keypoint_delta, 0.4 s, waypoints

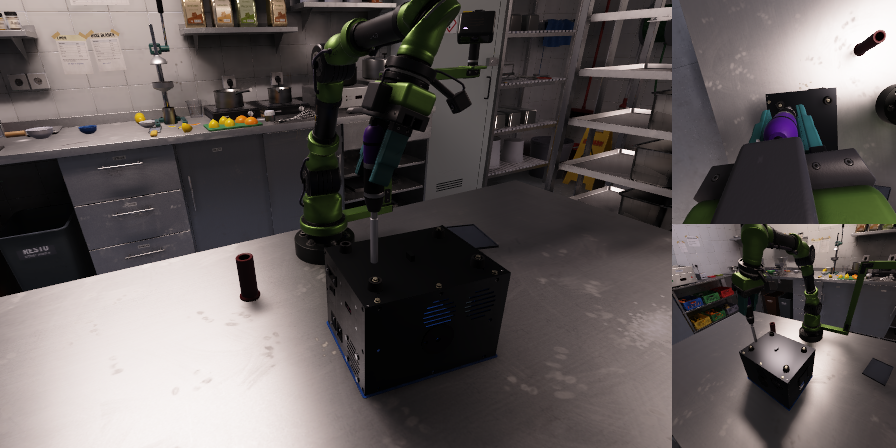R 48 163 526, -35 92 -17, -40 2 92, 34. Camera 524, -1 42 91, 100 3 0

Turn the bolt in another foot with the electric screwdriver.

R500503487486500532513499469
